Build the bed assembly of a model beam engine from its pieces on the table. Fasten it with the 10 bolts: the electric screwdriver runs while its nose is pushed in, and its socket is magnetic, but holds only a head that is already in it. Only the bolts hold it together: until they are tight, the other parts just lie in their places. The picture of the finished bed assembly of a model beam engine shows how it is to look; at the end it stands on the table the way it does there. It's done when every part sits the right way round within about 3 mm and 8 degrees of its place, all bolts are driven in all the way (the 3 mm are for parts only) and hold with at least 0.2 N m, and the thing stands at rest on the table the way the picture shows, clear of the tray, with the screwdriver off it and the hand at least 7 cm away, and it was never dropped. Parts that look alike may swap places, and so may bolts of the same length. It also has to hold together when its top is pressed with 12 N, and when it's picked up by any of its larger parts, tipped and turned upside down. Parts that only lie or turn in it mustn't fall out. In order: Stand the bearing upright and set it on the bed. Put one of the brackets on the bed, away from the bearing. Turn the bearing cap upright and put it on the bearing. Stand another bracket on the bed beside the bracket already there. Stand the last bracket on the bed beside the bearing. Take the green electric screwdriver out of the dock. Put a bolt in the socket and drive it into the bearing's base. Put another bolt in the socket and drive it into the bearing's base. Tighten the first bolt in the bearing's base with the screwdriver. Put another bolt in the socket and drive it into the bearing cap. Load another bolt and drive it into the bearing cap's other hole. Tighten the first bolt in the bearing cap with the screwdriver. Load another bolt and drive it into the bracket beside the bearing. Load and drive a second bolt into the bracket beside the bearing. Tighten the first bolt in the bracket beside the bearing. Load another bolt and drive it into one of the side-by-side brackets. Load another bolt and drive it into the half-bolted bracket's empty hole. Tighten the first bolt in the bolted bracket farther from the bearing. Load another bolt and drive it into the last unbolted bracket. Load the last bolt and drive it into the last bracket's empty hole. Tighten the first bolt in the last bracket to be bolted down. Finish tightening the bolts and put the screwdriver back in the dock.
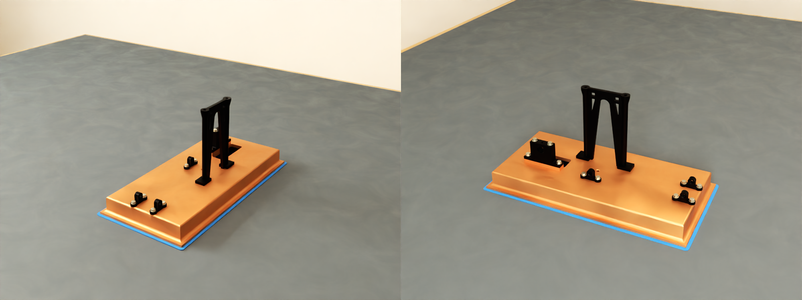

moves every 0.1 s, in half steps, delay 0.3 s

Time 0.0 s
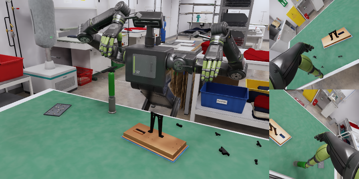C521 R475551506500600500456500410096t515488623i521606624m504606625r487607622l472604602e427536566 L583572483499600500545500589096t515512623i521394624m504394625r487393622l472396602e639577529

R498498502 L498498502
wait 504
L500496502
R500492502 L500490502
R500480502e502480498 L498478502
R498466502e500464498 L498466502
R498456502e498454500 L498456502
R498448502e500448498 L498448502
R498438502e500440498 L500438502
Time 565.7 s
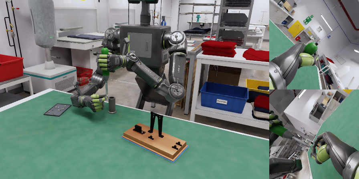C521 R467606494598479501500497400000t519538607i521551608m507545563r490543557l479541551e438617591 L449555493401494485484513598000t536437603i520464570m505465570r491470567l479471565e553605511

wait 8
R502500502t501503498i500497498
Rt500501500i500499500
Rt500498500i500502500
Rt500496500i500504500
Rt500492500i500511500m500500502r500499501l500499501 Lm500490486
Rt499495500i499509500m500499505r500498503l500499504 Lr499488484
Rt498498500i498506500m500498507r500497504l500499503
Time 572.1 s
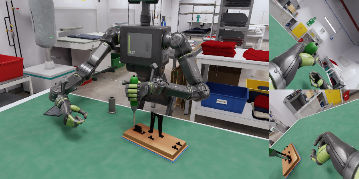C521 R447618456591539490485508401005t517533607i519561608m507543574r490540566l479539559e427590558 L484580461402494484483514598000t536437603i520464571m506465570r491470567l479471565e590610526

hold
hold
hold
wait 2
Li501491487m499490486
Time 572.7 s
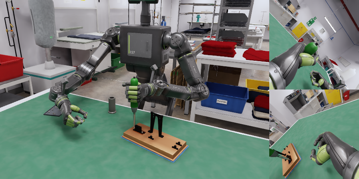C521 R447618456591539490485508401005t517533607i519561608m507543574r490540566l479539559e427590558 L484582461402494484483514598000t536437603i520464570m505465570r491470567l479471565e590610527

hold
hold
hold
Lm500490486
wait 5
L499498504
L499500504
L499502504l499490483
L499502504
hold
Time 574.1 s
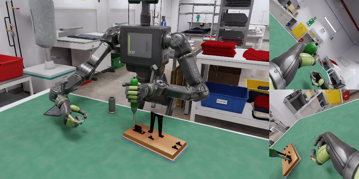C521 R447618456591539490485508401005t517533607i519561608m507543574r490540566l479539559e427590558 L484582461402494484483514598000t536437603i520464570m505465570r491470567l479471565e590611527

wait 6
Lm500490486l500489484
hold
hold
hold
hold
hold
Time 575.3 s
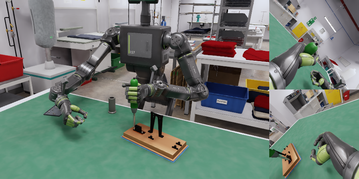C521 R447618456591539490485508401005t517533607i519561608m507543574r490540566l479539559e427590558 L484583461402494484483514598000t536437603i520464570m505465570r491470567l479471565e590611528

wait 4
L502500502
L502502502l500490483
L500502502
L500500502
L500500502r498488484
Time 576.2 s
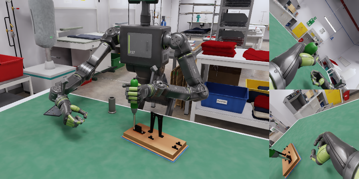C521 R447618456591539490485508401005t517533607i519561608m507543574r490540566l479539559e427590558 L484583461402494484483514598000t536437603i520464570m505465570r491470567l479471565e590611529

hold
L501500504
L501502504
hold
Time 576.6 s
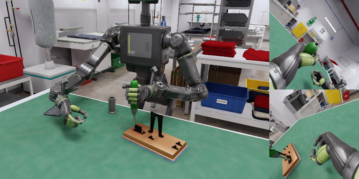C521 R447618456591539490485508401005t517533607i519561608m507543574r490540566l479539559e427590558 L484584461402494484483514598000t536437603i520464570m505465570r491470567l479471565e590612529

hold
hold
Lr499488484
hold
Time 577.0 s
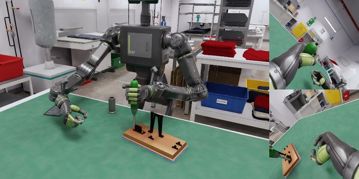C521 R447618457591539490485508401005t517533607i519561608m507543574r490540566l479539559e427590558 L484584461402494484483514597000t536437603i520464570m505465570r491470567l479471565e590612529

hold
hold
L500496502
L500494502
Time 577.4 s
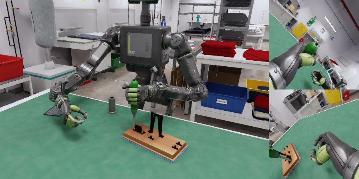C521 R447618456591539490485508401005t517533607i519561608m507543574r490540566l479539559e427590558 L484584461402494484483514598000t536437603i520464570m505465570r491470567l479471565e590612529

hold
hold
hold
L499498504
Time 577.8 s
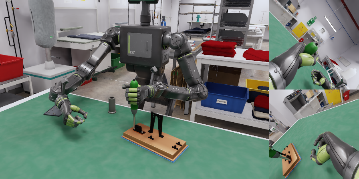C521 R447618456591539490485508401005t517533607i519561608m507543574r490540566l479539559e427590558 L484584461402494483483514598000t536437603i520464570m505465570r491470567l479471565e590612529

Ll499490484
hold
hold
hold
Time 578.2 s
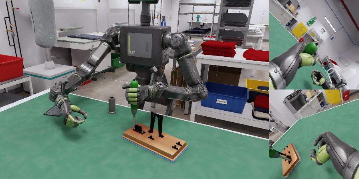C521 R447618456591539490485508401005t517533607i519561608m507543574r490540566l479539559e426590558 L484584461402494484483514598000t536437603i520464570m505465570r491470567l479471565e589612529

L502498502
hold
Ll500489484
hold
L500496500
L502494500
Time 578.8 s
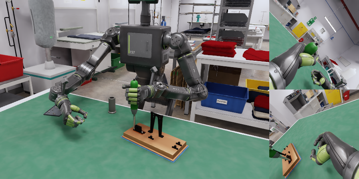C521 R447618456591539490485508401005t517533607i519561608m507543574r490540566l479539559e427590558 L484584461402494484483514598000t536437603i520464570m505465570r491470567l479471565e590612529

hold
hold
L499498504
L499500504
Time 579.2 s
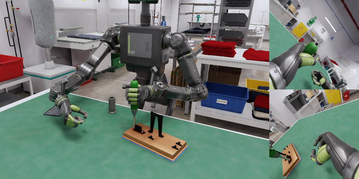C521 R447618456591539490485508401005t517533607i519561608m507543574r490540566l479539559e427590558 L484584461402494483483514598000t536437603i520464570m505465570r491470567l479471565e590612529

L500500502
hold
hold
hold
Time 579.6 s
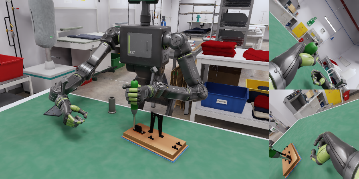C521 R447618456591539490485508401005t517533607i519561608m507543574r490540566l479539559e427590558 L484584461402493484483514598000t536437603i520464570m505465570r491470567l479471565e589612530

hold
hold
hold
L502498502
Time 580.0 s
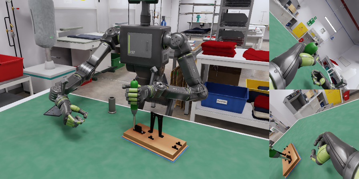C521 R447618457591539490485508401005t517533607i519561608m507543574r490540566l479539559e427590558 L484584461402494483483514598000t536437603i520464570m505465570r491470567l479471565e589612529

L502494502
L503494505
hold
L501496504
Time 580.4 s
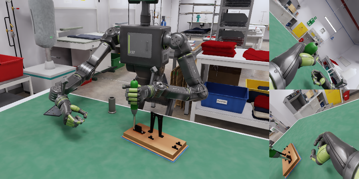C521 R447618456591539490485508401005t517533607i519561608m507543574r490540566l479539559e427590558 L484584461402494483483514598000t536437603i520464570m505465570r491470567l479471565e590612529

L502498502
L500500502l499490483
L500500502
hold
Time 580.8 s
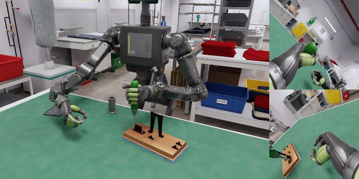C521 R447618456591539490485508401005t517533607i519561608m507543574r490540566l479539559e427590558 L484584461402493484483514598000t536437603i520464570m505465570r491470567l479471565e590612530

hold
L502500502r499488484
hold
hold
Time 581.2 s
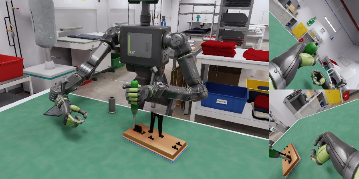C521 R447618457591539490485508401005t517533607i519561608m507543574r490540566l479539559e427590558 L484584461402494484483514598000t536437603i520464570m505465570r491470567l479471565e590612530

Ll500490483
L500500502
L498502502
L496502501
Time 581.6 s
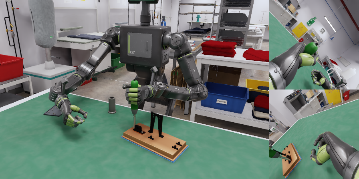C521 R447618456591539490485508401005t517533607i519561608m507543574r490540566l479539559e427590558 L484584461402494484483514598000t536437603i520464570m506465570r491470567l479471565e590612530

L498504502
L500504502
L500506502
hold
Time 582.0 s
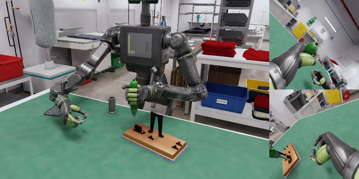C521 R447618457591539490485508401005t517533607i519561608m507543574r490540566l479539559e427590558 L484585461402494483483514597000t536437603i520464570m506465570r491470567l479471565e589612529

Ll500489483
hold
hold
hold
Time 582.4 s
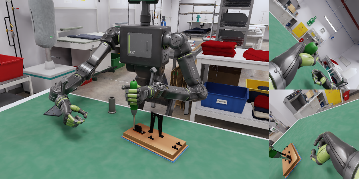C521 R447618457591539490485508401005t517533607i519561608m507543574r490540566l479539559e427590558 L483585461401495484483514597000t536437603i520464570m506465570r491470567l479471565e589612530

L500504500
hold
L500504502
hold
